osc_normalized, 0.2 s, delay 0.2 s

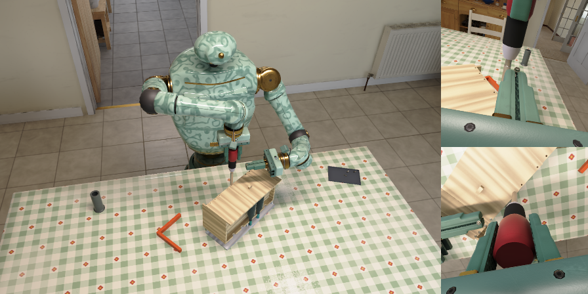R 477 3 337, 0 1 -100, 1 -100 -1, 36. L 468 72 267, 0 -100 -6, -100 0 0, 2. Base. Camera 1487 -243 1318, -73 14 -67, 18 98 1

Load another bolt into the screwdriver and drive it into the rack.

[-0.014, 0.008, -0.006, 0.000, 0.000, 0.000, 1.00, 0.000, 0.000, 0.000, 0.000, 0.000, 0.000, 0.99, 0.000, 0.000, 0.000]
